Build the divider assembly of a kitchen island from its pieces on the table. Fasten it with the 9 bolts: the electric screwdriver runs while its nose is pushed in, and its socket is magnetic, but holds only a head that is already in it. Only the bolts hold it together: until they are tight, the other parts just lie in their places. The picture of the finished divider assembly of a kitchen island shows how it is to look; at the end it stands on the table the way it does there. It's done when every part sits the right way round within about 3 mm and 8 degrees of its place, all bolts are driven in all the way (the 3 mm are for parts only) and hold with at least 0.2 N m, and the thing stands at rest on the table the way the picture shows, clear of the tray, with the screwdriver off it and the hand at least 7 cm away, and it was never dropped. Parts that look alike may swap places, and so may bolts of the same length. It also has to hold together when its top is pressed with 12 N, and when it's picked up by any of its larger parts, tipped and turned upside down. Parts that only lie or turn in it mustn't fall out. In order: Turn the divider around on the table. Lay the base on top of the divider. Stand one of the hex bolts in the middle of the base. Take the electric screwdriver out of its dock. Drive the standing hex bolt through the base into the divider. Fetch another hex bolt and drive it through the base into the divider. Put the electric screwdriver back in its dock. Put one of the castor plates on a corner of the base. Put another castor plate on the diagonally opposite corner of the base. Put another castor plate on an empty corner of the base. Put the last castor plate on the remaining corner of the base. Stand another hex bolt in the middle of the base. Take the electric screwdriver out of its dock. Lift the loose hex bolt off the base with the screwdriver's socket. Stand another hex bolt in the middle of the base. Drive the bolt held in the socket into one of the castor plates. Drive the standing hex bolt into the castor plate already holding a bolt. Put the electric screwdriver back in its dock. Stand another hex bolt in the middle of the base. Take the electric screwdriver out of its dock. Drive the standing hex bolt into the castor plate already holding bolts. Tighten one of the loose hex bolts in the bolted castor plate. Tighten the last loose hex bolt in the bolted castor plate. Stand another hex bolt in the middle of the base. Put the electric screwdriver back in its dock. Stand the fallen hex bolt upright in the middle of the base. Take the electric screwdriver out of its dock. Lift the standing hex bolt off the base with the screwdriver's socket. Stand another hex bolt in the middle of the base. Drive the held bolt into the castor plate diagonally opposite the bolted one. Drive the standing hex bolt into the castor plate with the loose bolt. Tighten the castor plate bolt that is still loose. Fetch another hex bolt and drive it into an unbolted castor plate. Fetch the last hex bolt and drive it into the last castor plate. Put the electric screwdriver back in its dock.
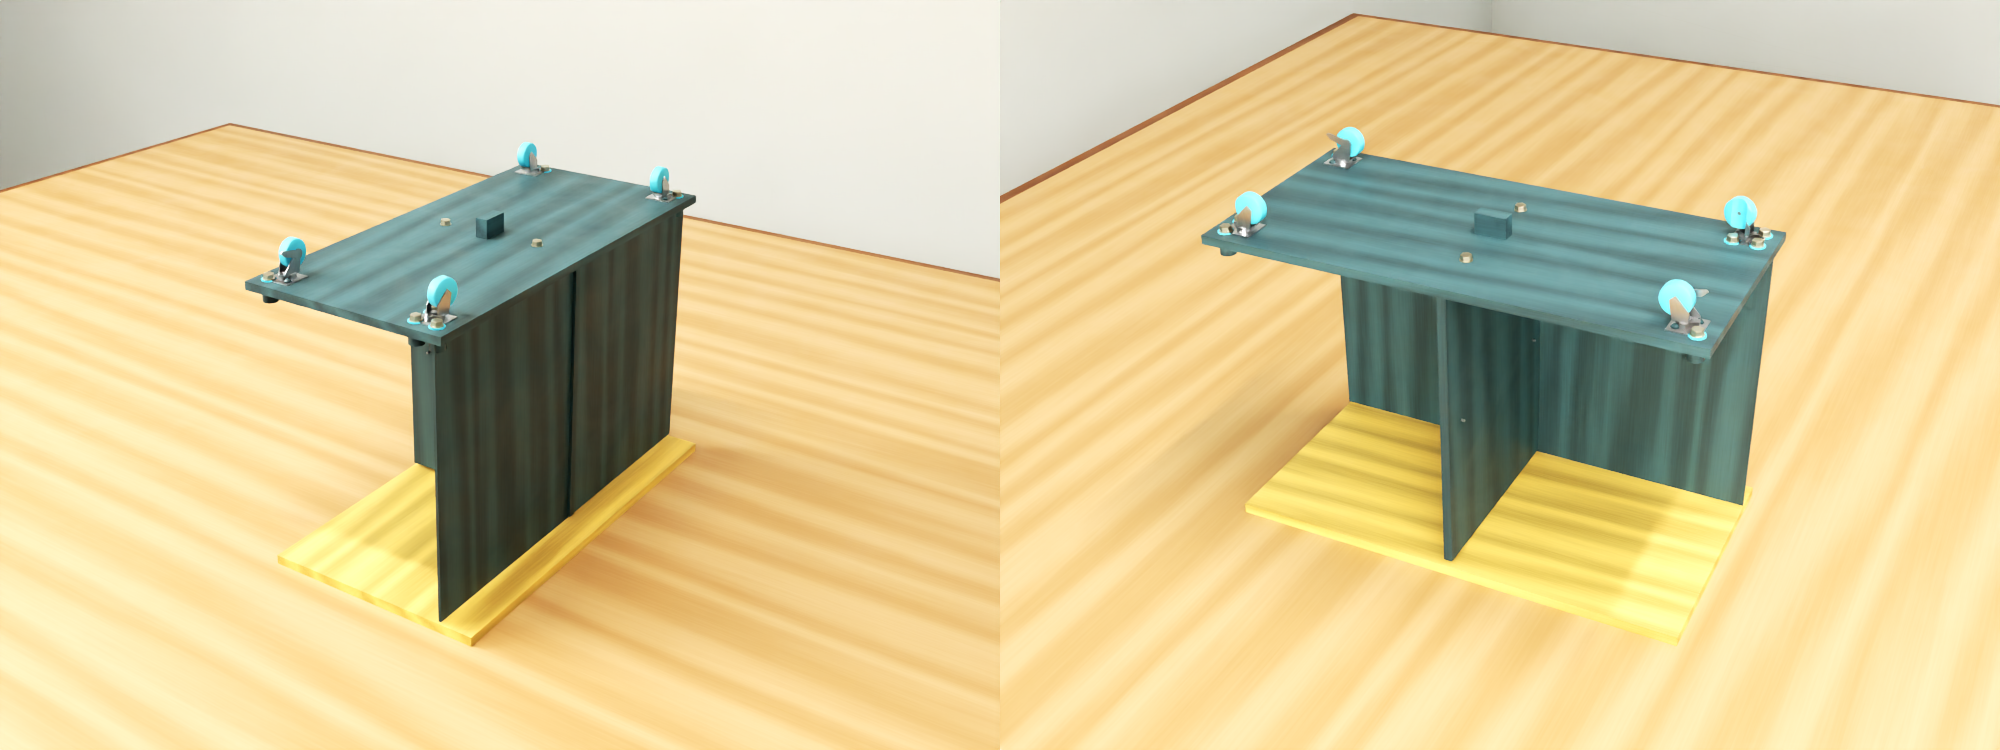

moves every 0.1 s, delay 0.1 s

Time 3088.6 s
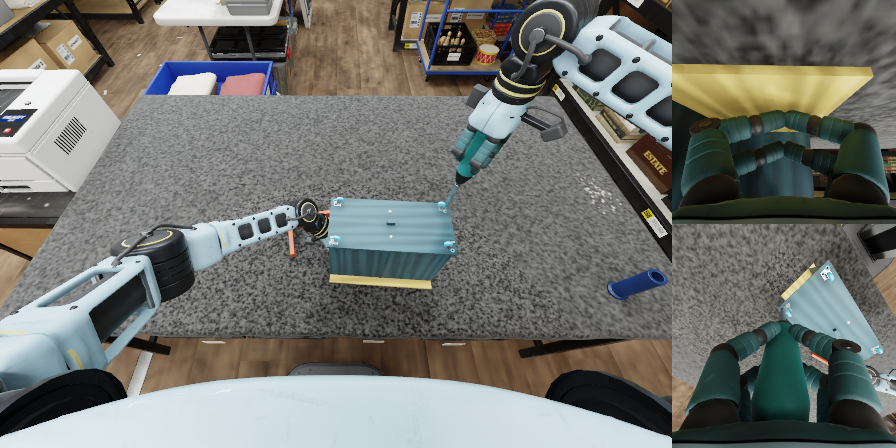C558 R561590343504600498428501431007t522489628i519512629m481506627r481492628e609549284 L516673337567574497505499600000t519506606i519495606m481494608r481506608e431592291 E500558

hold
hold
hold
hold
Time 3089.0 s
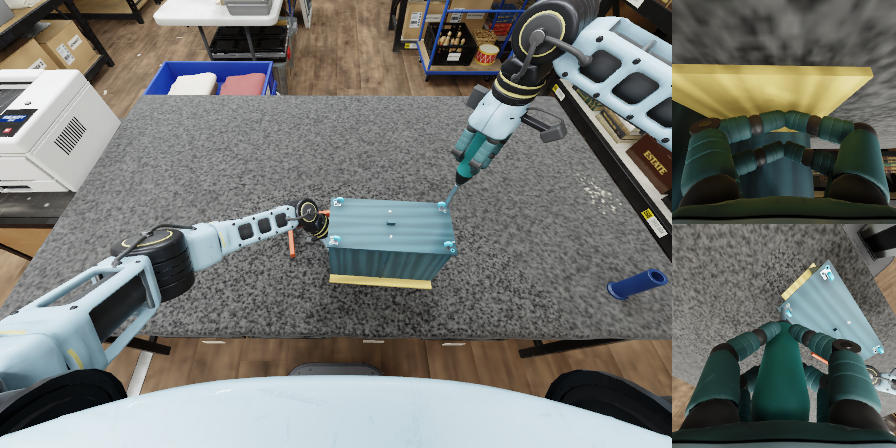C558 R561590343504600498428501431007t522489628i519512629m481506627r481492628e609549284 L516673337567574497505499600000t519506606i519495606m481494608r481506608e431592291 E500558

hold
R499503500
hold
hold
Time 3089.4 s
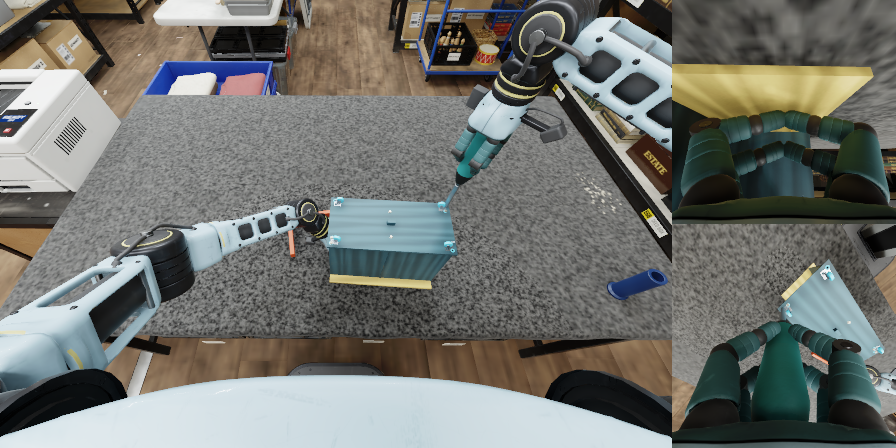C558 R561590343504600498427501431007t522489628i519512629m481506627r481492628e609549284 L516673337567574497505499600000t519506606i519495606m481494608r481506608e431592291 E500558

R499499500
hold
hold
hold
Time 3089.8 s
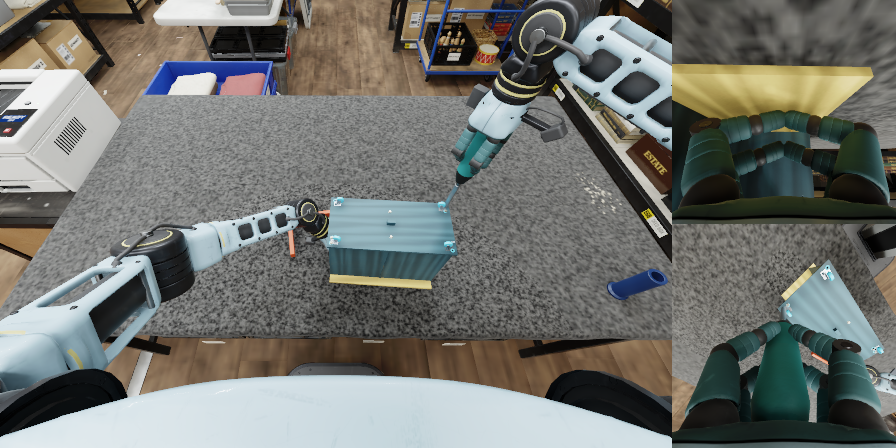C558 R561590343504600498428501431007t522489628i519512629m481506627r481492628e609549284 L516673337567574497505499600000t519506606i519495606m481494608r481506608e431592291 E500558

hold
hold
hold
R499494500500499500500
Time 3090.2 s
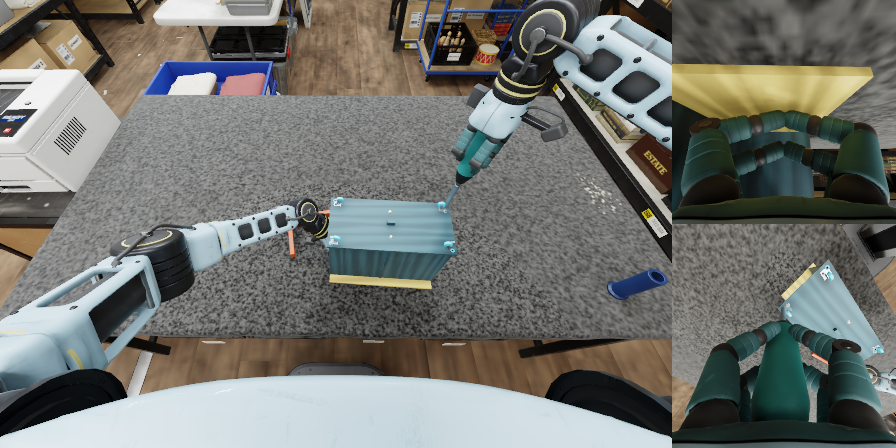C558 R561590343504600498428501431007t522489628i519512629m481506627r481492628e609549284 L516673337567574497505499600000t519506606i519495606m481494608r481506608e431592291 E500558

R499484501500498500500 L497505498
R500473500 L492501498499501499500
R499462499500498499500 L485495498
R505461491 L476490499
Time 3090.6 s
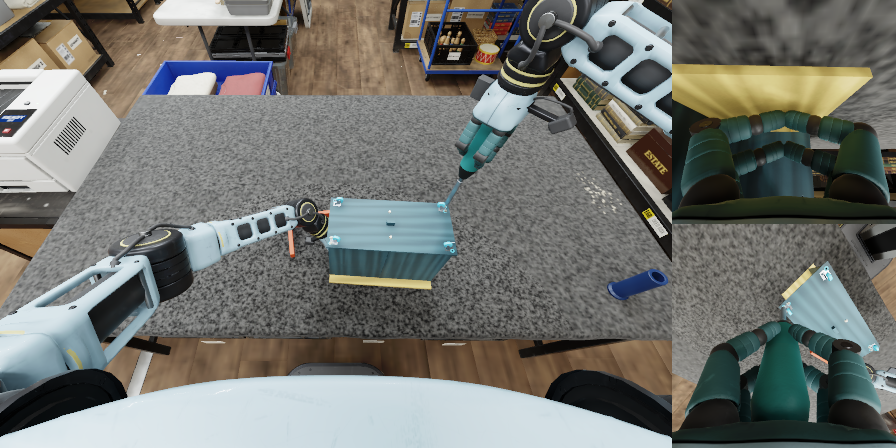C558 R562585343503600498429501430007t522489628i519512629m481506627r481492628e609548284 L515672337567575496506500600000t519506607i519495606m481494608r481506608e430592290 E500558

R513463481 L470487500
R520471474 L462485501500500499500t500497499
R523482472500499500500 L453483501
R518491479 L445481502
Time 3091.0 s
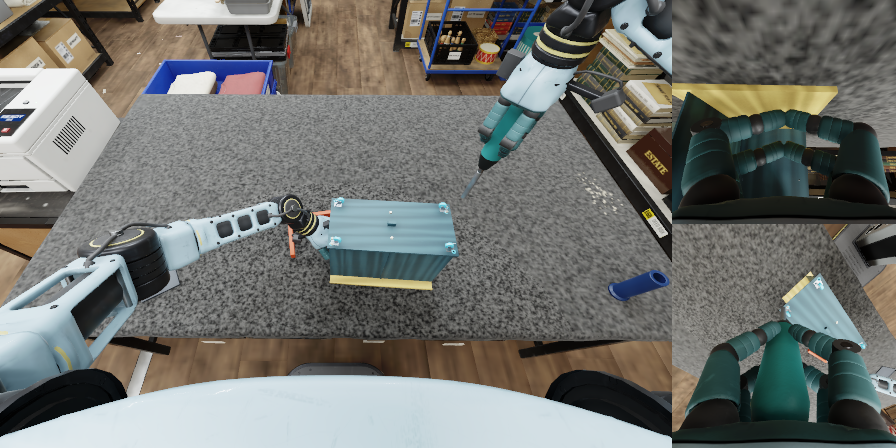C558 R566574337504600498429502429007t522489628i519512629m481506627r481492628e611544281 L505669337567574496506500600000t519507608i519495607m481494608r481506608e422590289 E500558

R511496488 L441480502m500505497
L447477502500500508500t500498499i500503498m500503498r500497498
L458474501501501521500t500501500i500500499m500501500r500500499
L472470500501501532500t500504501i500495501m500496501r500504501
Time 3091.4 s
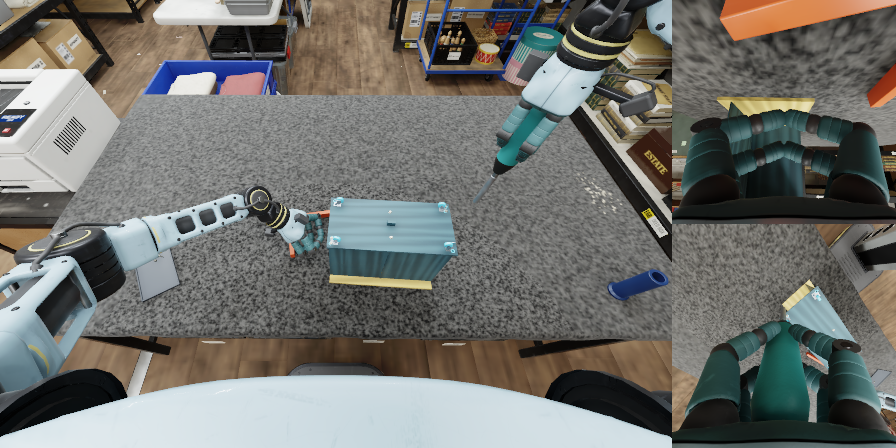C558 R570573334504600498430501429007t522489628i519512629m481506627r481492628e615544276 L488662338564577497506500600000t519506608i519495608m481494608r481506608e409586286 E500558

L483469499502501540500t500503500i500496501
L489471499502500539500t500504500i500495501m500495501r500505501
L493476500503499533500i500496501
L495484501502499523500
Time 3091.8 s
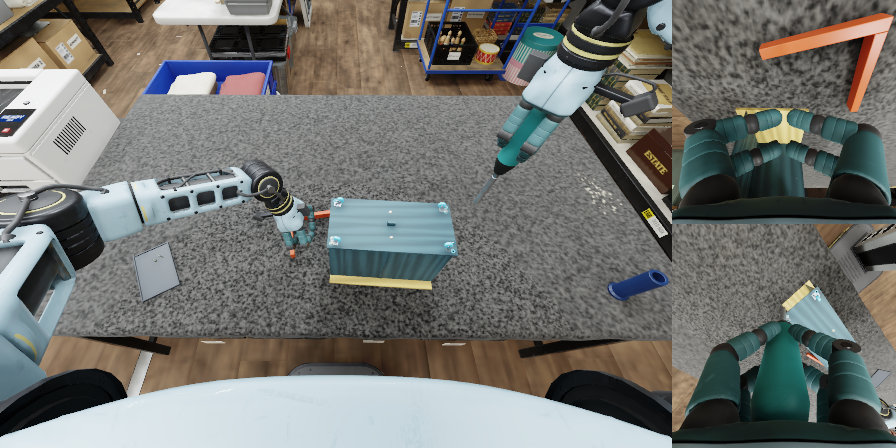C558 R570573334504600498430501429007t522489628i519512629m481506627r481492628e615544276 L481654338530595498507500600004t519511609i519490609m481490609r481510609e407573293 E500558

hold
L498496500m500499500
R498498498
hold
